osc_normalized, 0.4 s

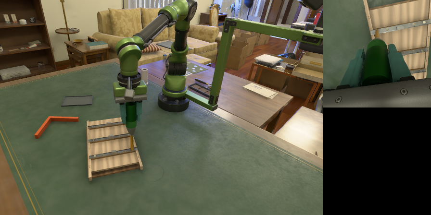R 401 172 941, 0 1 -100, 90 -43 0, 38. Camera 721 629 1331, -60 -60 -53, -73 69 5

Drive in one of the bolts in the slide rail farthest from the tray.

[-0.002, -0.004, -0.013, 0.000, 0.000, 0.000, 0.41]
